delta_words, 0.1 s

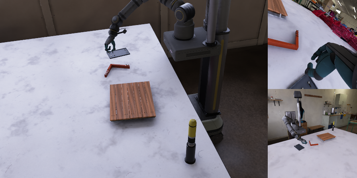R -217 985 1767, 9 97 -24, -73 -10 -68, 4, tips 15 27 90, 15 52 92, 6 36 62. Base. Camera 1802, -4 59 80, 100 6 0

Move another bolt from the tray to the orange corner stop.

R right 5 down 7 away 50 cw 16 tipleft 1 open 1t500500500i501500500m500500500 B500500500
